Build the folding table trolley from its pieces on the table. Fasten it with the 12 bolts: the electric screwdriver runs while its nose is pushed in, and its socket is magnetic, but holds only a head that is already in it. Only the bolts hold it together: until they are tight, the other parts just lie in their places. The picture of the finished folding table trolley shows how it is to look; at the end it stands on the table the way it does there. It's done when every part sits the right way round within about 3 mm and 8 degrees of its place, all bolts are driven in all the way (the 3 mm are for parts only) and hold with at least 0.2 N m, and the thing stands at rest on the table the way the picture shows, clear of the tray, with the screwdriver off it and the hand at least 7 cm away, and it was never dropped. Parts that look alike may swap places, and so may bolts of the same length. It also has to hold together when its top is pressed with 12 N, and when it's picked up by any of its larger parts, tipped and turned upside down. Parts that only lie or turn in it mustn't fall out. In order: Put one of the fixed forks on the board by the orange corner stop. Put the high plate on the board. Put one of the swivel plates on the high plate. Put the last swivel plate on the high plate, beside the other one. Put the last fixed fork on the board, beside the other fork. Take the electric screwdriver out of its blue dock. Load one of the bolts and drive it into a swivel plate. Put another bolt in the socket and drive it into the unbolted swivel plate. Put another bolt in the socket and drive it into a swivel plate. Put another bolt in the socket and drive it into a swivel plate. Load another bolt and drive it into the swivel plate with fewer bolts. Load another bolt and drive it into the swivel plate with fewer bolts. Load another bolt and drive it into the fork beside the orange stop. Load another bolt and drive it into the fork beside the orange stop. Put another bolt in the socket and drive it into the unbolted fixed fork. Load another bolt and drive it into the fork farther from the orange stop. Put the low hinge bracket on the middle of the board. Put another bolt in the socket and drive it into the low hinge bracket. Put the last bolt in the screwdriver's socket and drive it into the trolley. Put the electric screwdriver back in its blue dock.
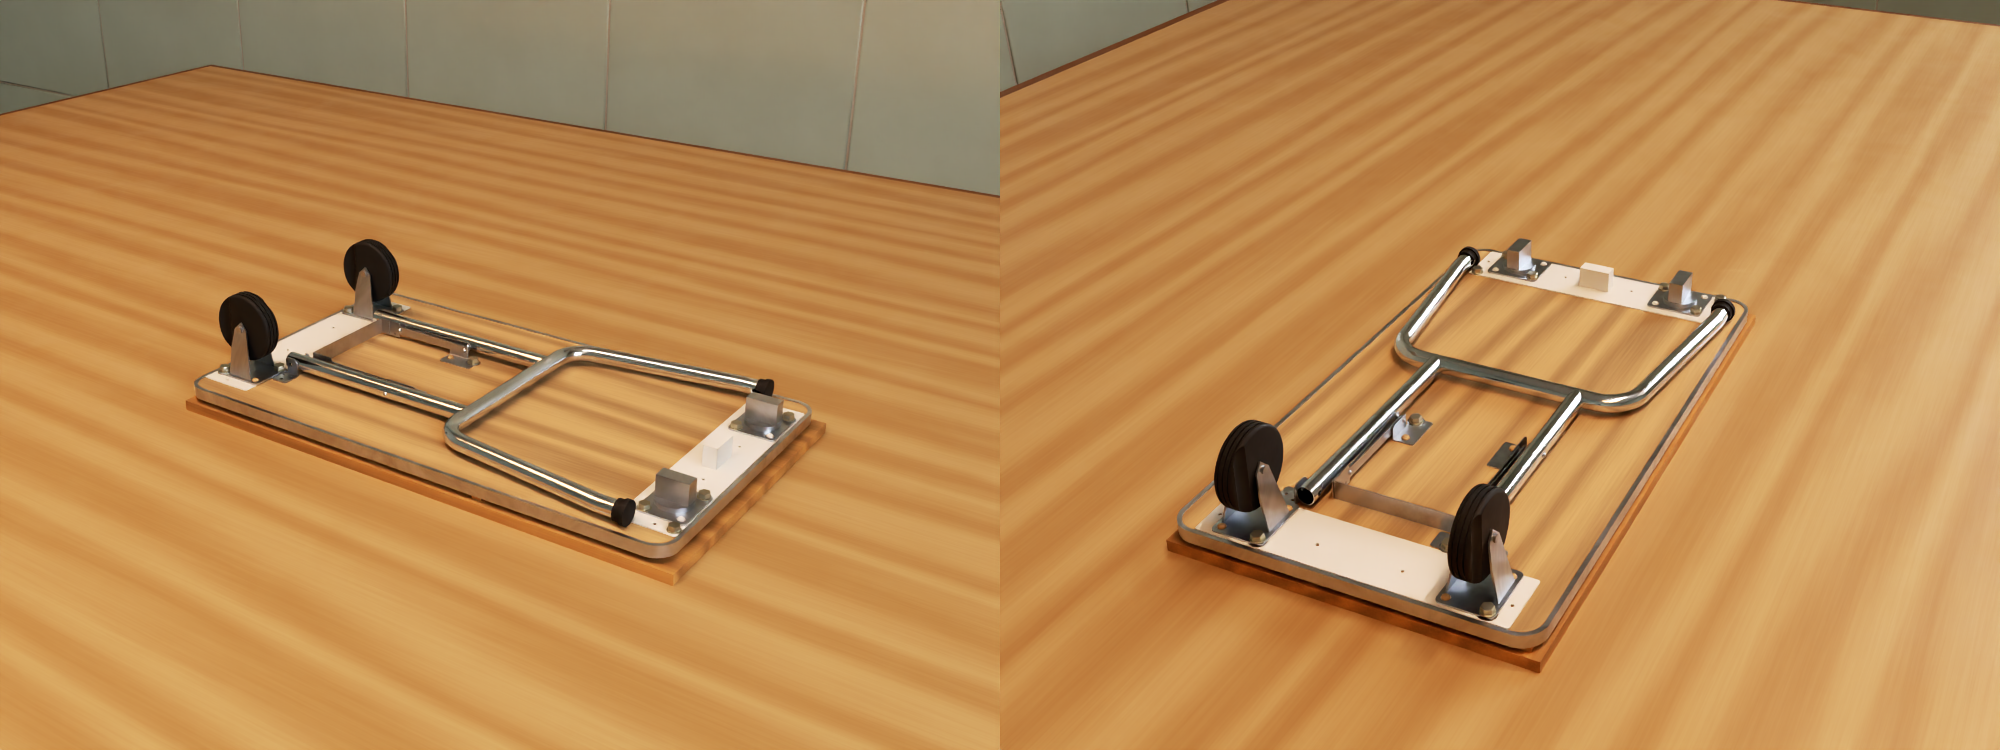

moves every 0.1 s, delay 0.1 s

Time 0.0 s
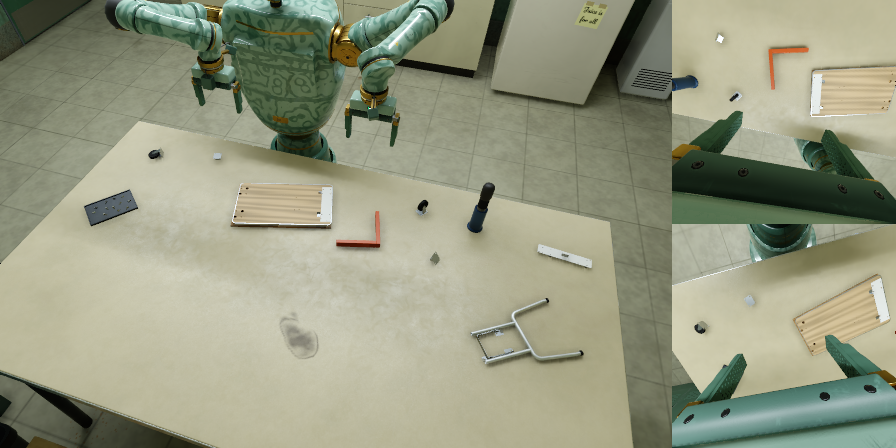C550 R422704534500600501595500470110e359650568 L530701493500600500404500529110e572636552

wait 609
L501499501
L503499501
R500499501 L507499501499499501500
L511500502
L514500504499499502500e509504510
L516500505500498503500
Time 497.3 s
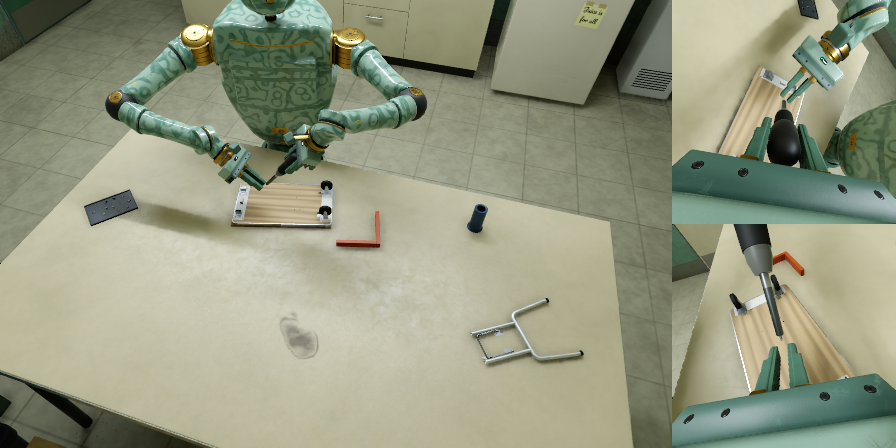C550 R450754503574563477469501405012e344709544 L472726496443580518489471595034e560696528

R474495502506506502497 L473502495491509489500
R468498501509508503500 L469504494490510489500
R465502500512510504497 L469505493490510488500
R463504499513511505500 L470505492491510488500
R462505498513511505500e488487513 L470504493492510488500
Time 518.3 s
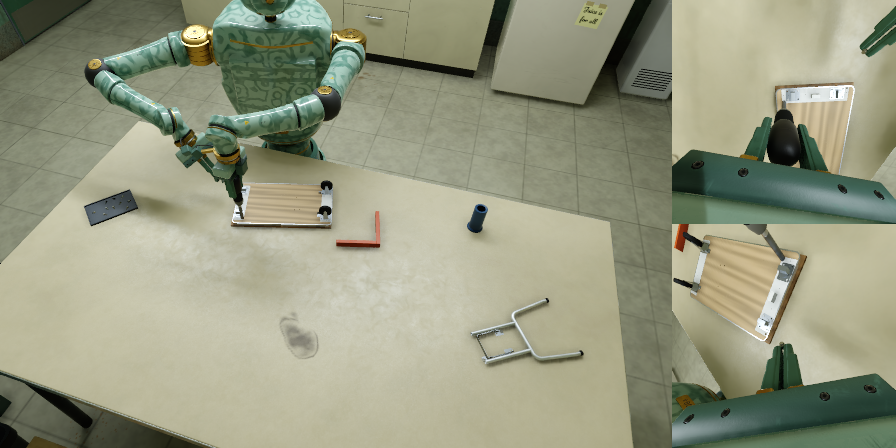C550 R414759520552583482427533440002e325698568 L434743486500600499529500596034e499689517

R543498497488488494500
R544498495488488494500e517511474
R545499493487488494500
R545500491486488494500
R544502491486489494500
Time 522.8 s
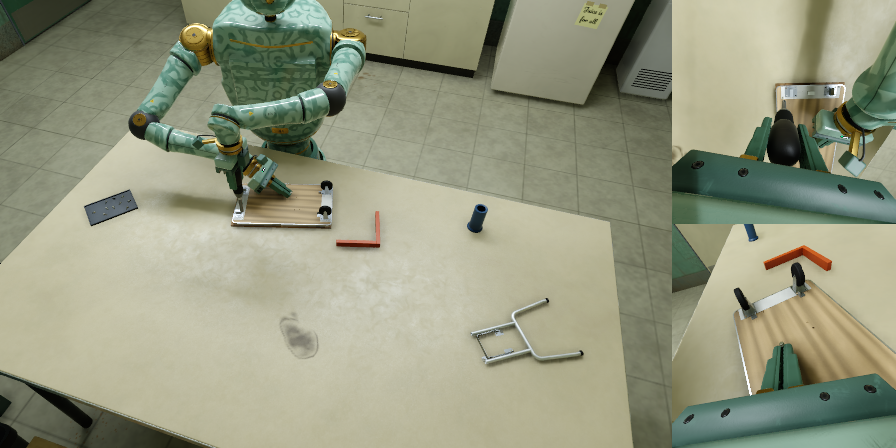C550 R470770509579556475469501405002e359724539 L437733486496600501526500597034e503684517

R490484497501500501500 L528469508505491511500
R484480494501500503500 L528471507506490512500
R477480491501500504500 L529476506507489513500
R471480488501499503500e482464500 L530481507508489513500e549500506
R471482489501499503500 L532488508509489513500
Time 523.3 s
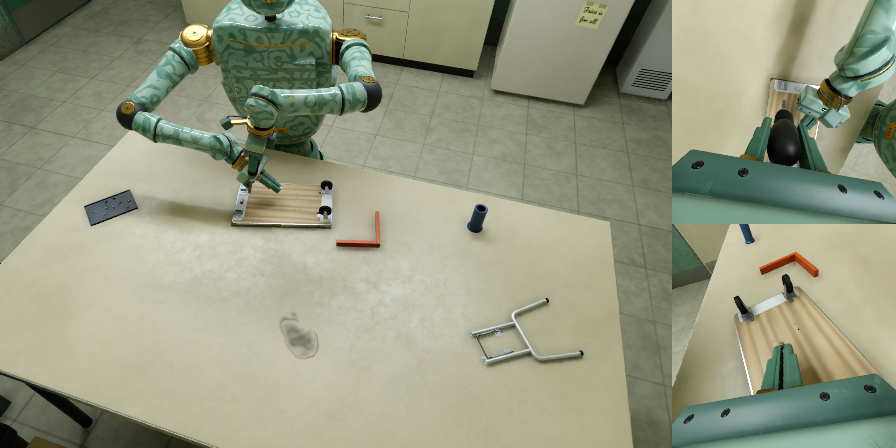C550 R461761506576560476469501405002e353714538 L451718489473596508508494600034e527680516

R475485491501500503500 L532493508510490513500
R484490494501500503500 L532501508510490512500
R490494496 L531506508510490512500
R496497499 L527509507509491511500
L523510506508493509500
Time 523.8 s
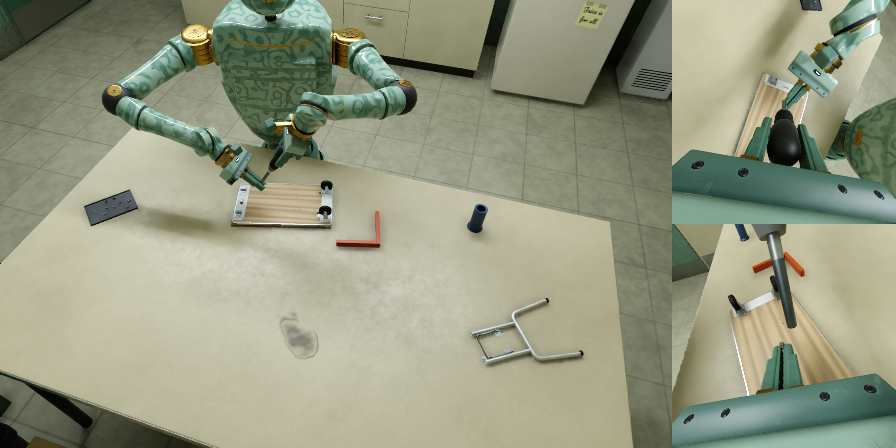C550 R451755502574563477470501405002e346702540 L468718493450585516492478597034e552687523

R499499500 L517510505506495507500
L512508504504497505500
L506505502
L502501501501499500500
hold
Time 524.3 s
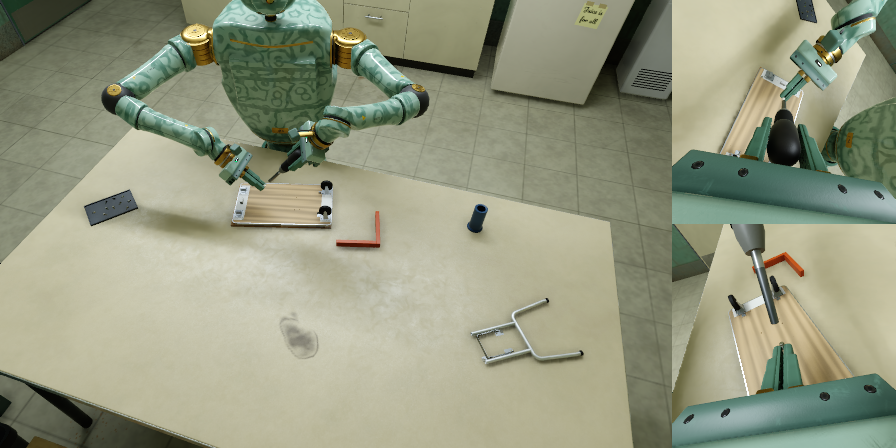C550 R451755502574563477470501405002e346702540 L475722495441579518488469594034e562695529

hold
hold
hold
hold
L500499501500500501500
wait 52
L498501501
L496503502
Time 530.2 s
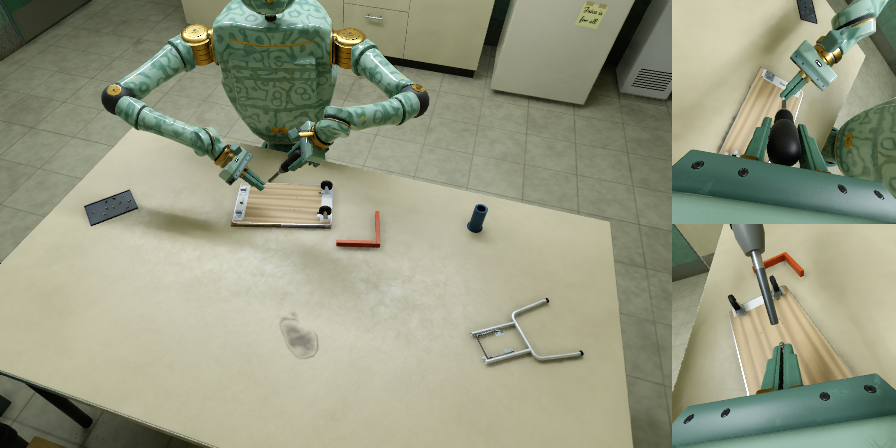C550 R451755502574563477470501405002e346702540 L475722495441579518488469594034e563695529

L493506503
L492508503
L493508503
L495506502
L496504501
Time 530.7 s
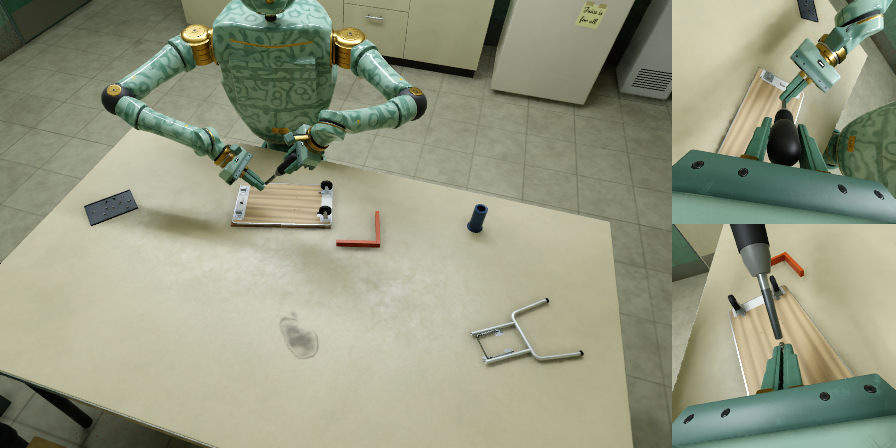C550 R451755502574563477470501405002e346702540 L471726496441579518488469594034e561697529

R500499501 L497503500
L498503501
L498504502
R502497500500500500508 L497504502
L497504502
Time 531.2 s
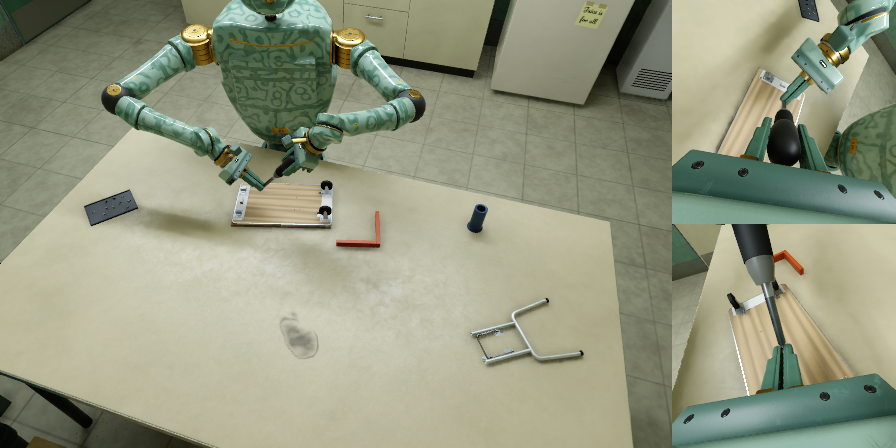C550 R451756502573564477469501405003e346702540 L470728496441578518488469594034e560698528

R502497500499500499500 L497504502
L497504503
hold
hold
hold
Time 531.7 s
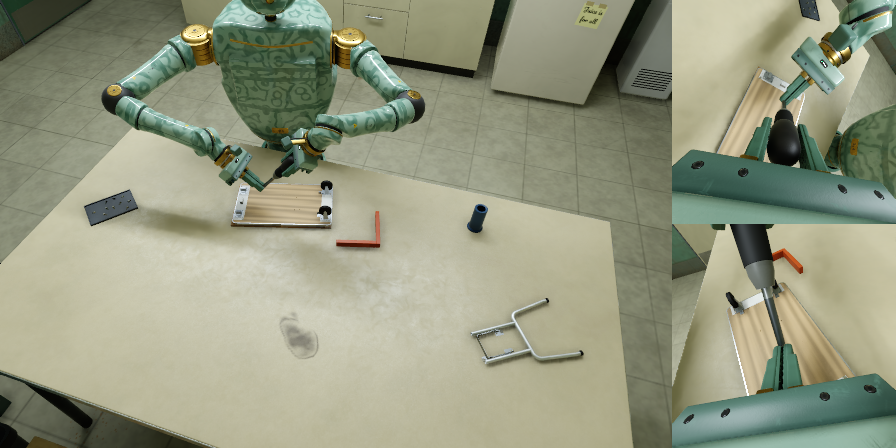C550 R450756502573565477469501405002e346702540 L469729496441578518488469594034e560699528

R502495500 L498503502
hold
L498503502
hold
L499503502
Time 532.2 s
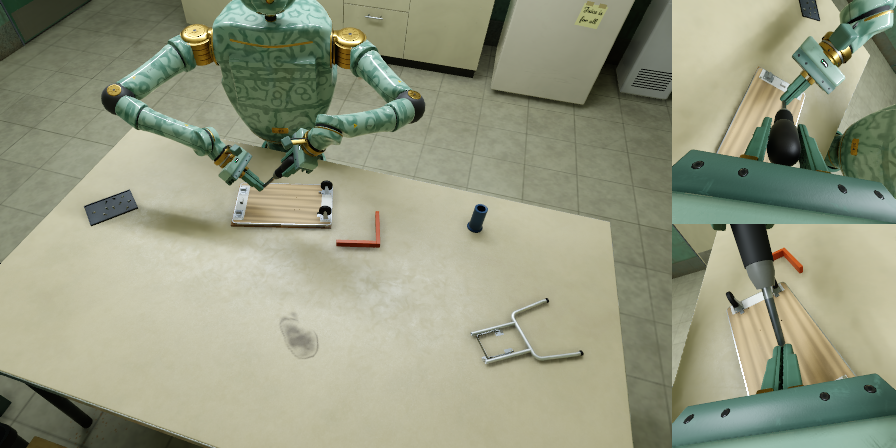C550 R450756502572565477469501405002e346701540 L469729496441578518488469594034e560699528

L499503501
hold
L499500501
L501496500
L501496500
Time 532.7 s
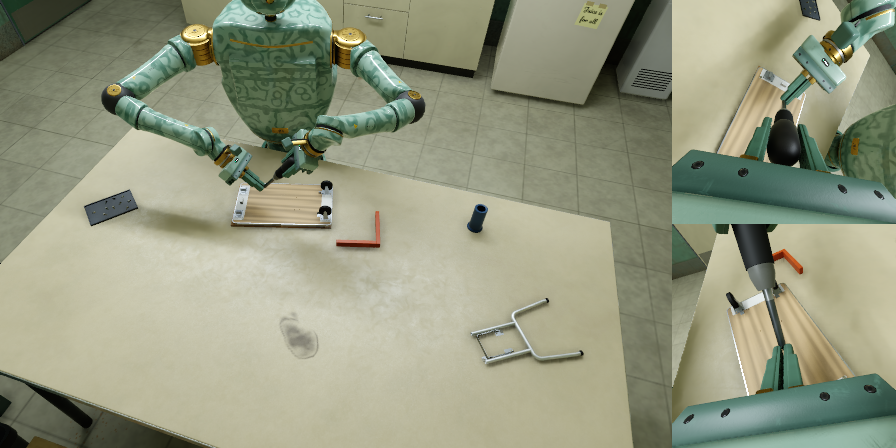C550 R450756502573564477469501405003e346702540 L470729496441578519488469594034e560699528

hold
hold
hold
L500499501
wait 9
R501499501500500500514
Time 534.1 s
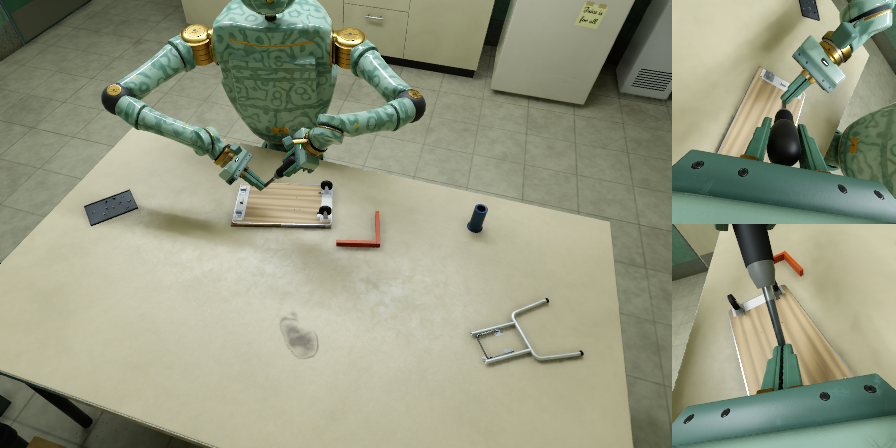C550 R451755502573564477469501405002e346701540 L470728496441579519488469594034e560698528

R501499501500500500510
hold
hold
hold
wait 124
L502496500
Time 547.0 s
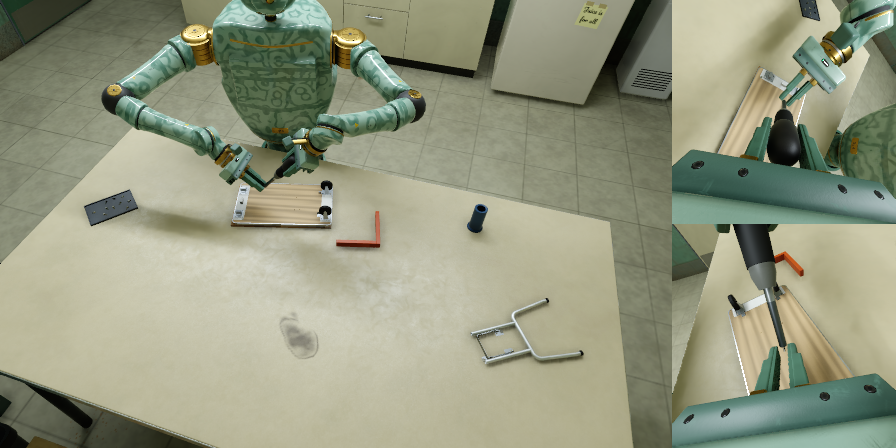C550 R451755502573564477469501405012e346701540 L470729496441579518488469594034e560698528

R499499501 L503493500
R498498501 L504490500500500499500
R495496502 L501490502500498497500
R491494503501501500500 L493493506500496494500
R487493503503503500503e490491507 L483497511501494491500
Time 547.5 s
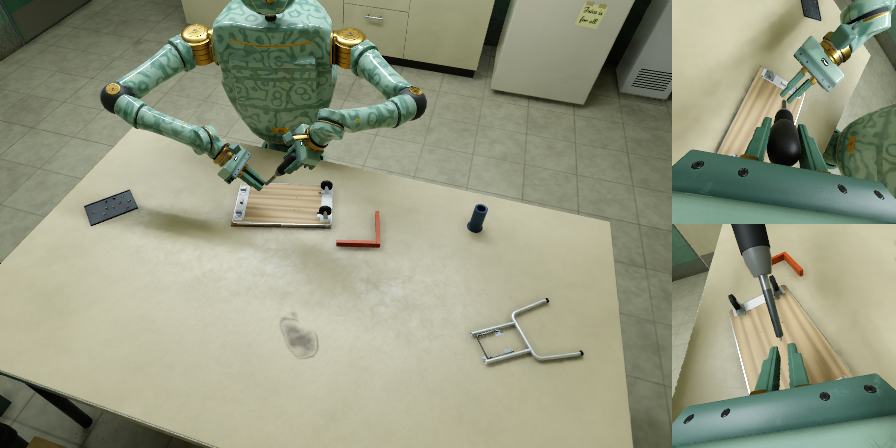C550 R449754502573564477469501405012e345701541 L471725496443580517485469594034e561696528

R483494503506505499500 L473502516501492488500
R481496503509507500497 L467505519501491485500
R480499502511510500500 L464504522501490485500
R482502500513511500497 L464503524500490485500
R482502499514512500500 L464504524499490485500
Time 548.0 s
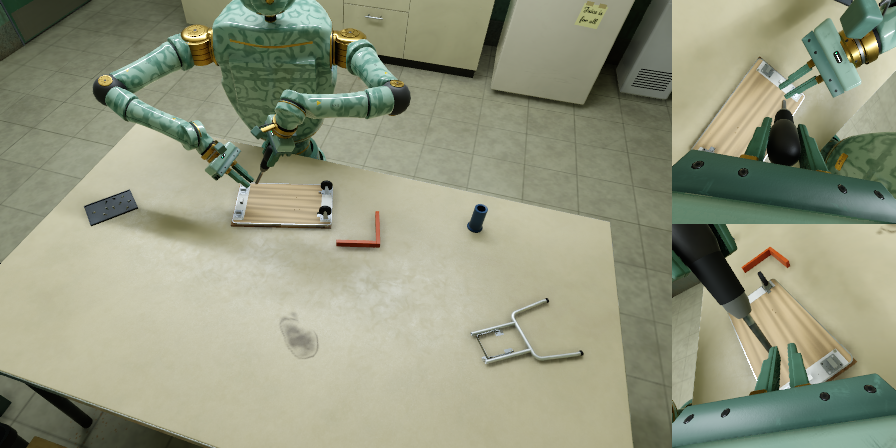C550 R440753503571567477457515411008e339698546 L455727505463592511463474589034e547686521

R481501499513512500500 L464504522499489485500
R481501500513512500500 L466504521498488486500
R481502500513513501500 L468504520497489486500
R481502500512513501500 L470506519498490487500
R481501499512513500500 L473507517498491489500
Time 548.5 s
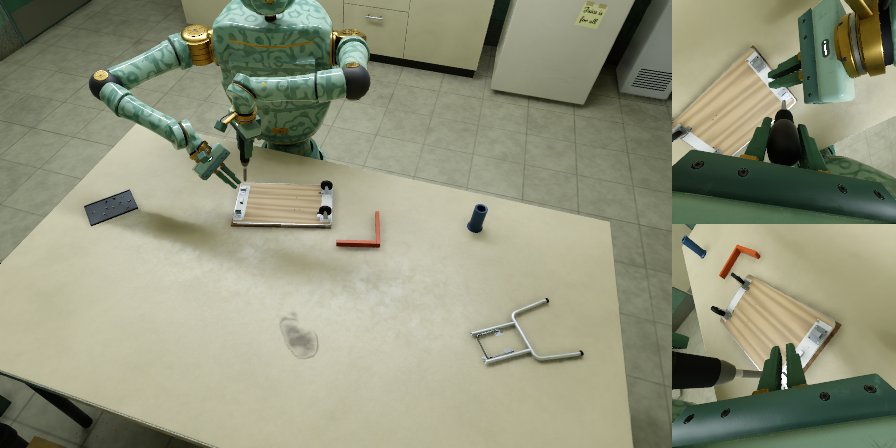C550 R430754503565573479438535430008e335697551 L436731516489599503440491580034e518671517

R482502499512513500500 L479507513498493492500
R482502500512513501500 L486507509499495495500
R482502500512513501500 L494505505499498498500
R481502500512514501500e495494507 L498503502
R480503500511514501500 L500501501500500500500
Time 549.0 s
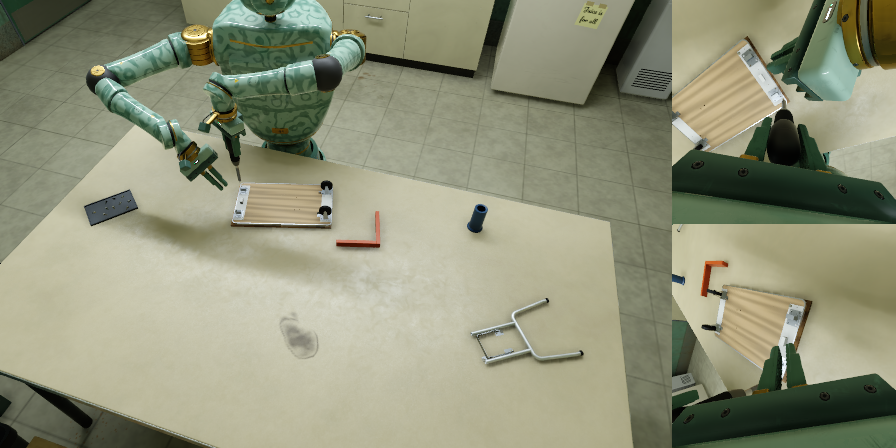C550 R420755502559578480423548457008e332696555 L428735521500600500432500574034e500667521

R480503499511514501500
R480503498511514501500
R481502498511514501500
R482501499510514501500
R482500499510514501500
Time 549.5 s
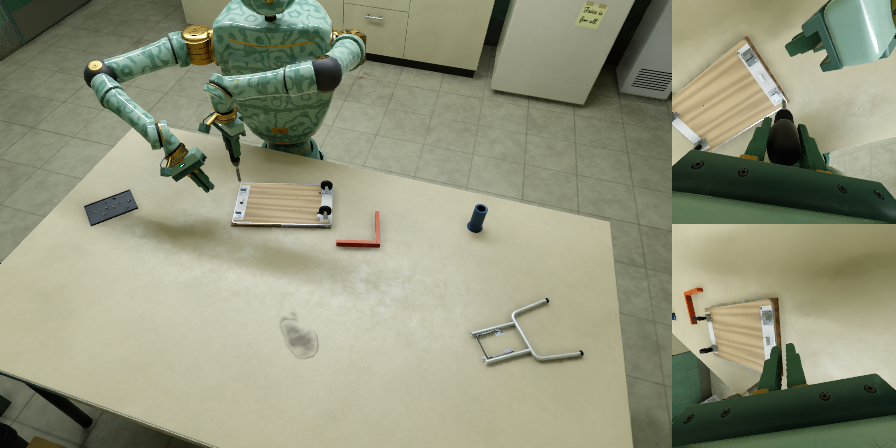C550 R409756501553583482415552490008e330694559 L428736521500600500432500573034e500668521

R482501500510515502500
R481502500510515502500
R481502500510515501500
R481501500510515501500
R481500500509515502500
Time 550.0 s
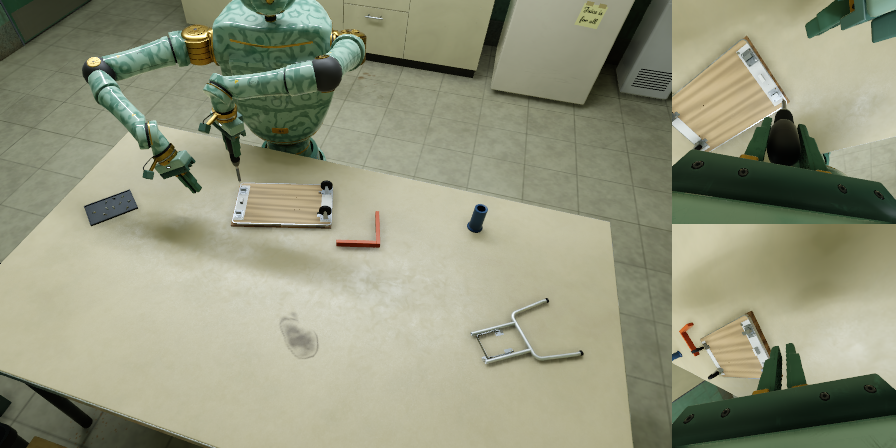C550 R399757501546587484416549523008e328693562 L428736521500600500432500573034e500668521

R481501500509515502500
R482501500509516502500
R482502499508516502500
R481503499508516502500e499495503
R481503500508515502500
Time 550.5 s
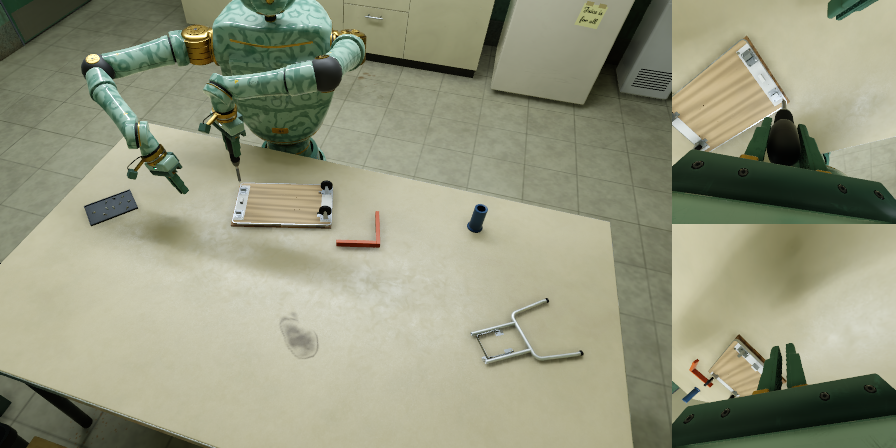C550 R389758500539591486426540554008e327692565 L428736521500600500432500573034e500668521

R481502500508515502500
R480502500507516502500
R481501500507516502500
R481501500507516502500
R481501500507516503500
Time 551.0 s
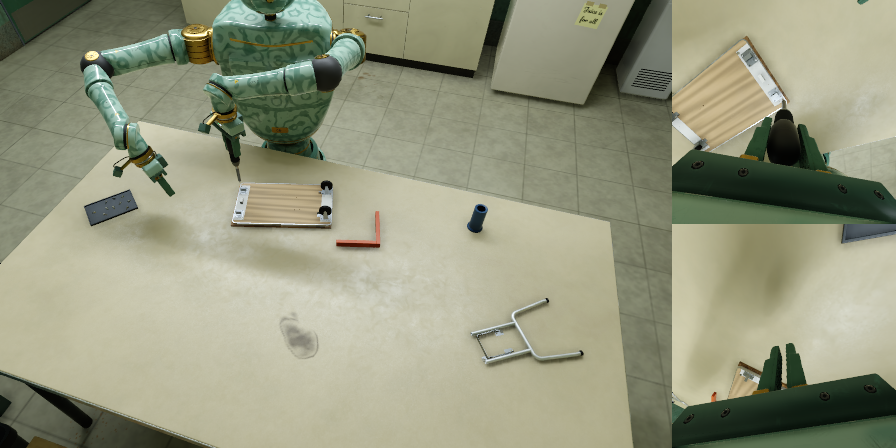C550 R379759500532594489445528579008e326691567 L428736521500600500432500573034e500667521

R481501499507517503500
R482500499506517502500
R481500499506517503500
R480501500506517503500
R480502499505517503500
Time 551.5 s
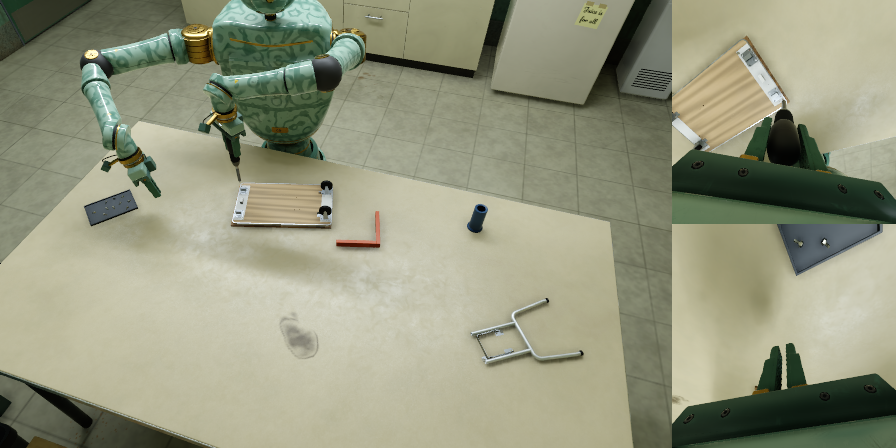C550 R368760499525597492472515595008e325690568 L428736521500600500432500573034e500667521

R480502500505516503500
R480502500505516503500
R481501499505517503500
R482500498504517503500
R482500499504517503500
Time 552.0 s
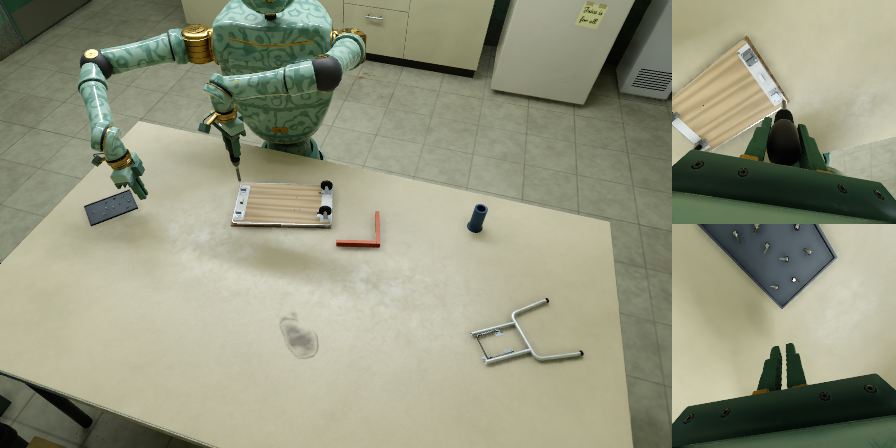C550 R357761498517598494503505600008e325690568 L428736521500600500432500573034e500667521

R480501500504518503500
R480502500504517503500
R481501499503517504500
R480501500503517504500
R480501500503517504500e500496499
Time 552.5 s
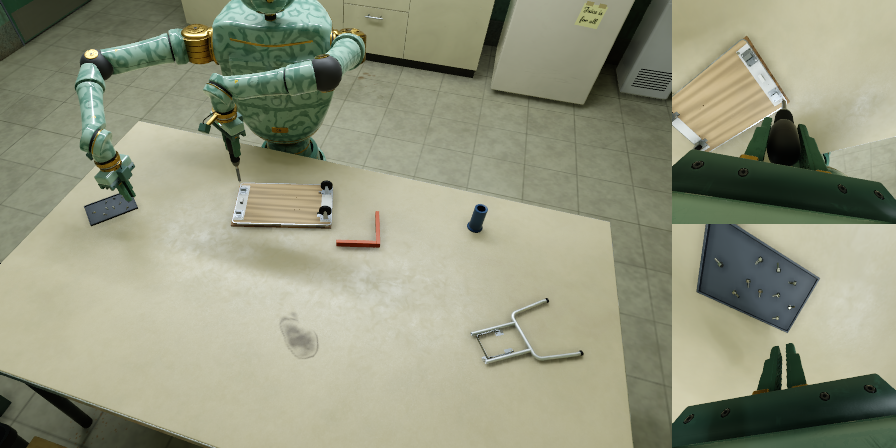C550 R347762497510599497535500594008e325690568 L428736521500600500432500573034e500667521

R481501500503517503500
R481501498502518503500
R481501499502518504500
R482502501502517504500
R484505501502514504500
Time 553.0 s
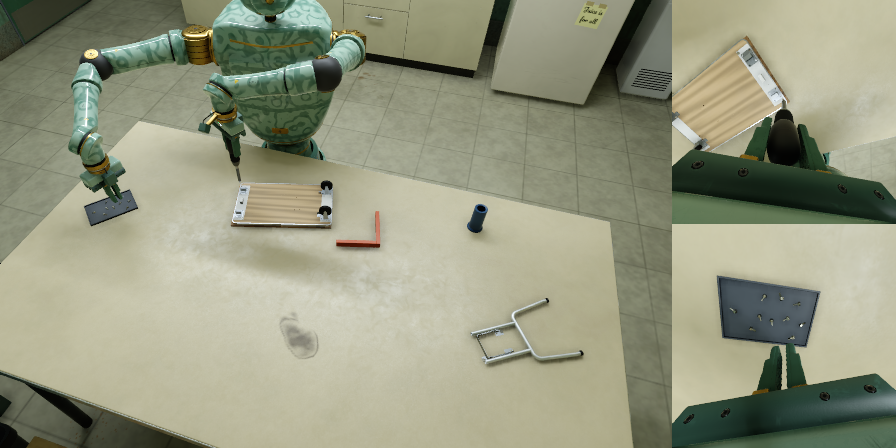C550 R336763496503600499564499577008e325690567 L428736521500600500432500573034e500668521

R487507501501511503500
R491509500501507502500
R494509500500504501500
R498508500
R501505500500501500500
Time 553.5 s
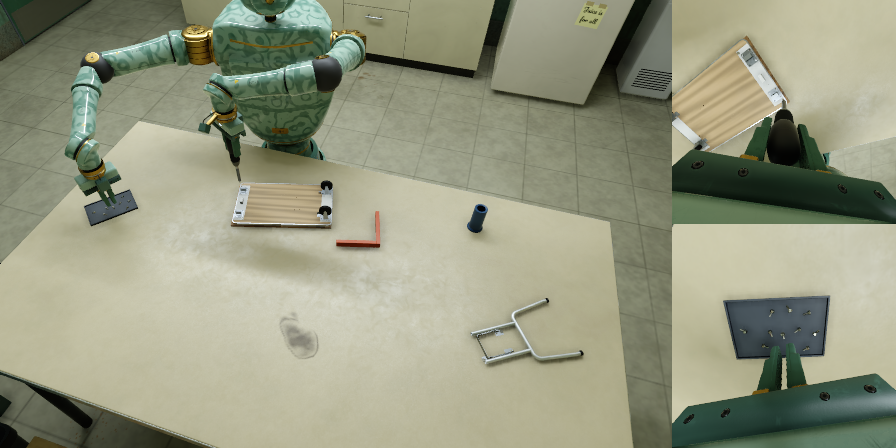C550 R330768496500600501575500566008e326691566 L428736521500600500432500573034e500668521

R501502500
hold
hold
hold
hold
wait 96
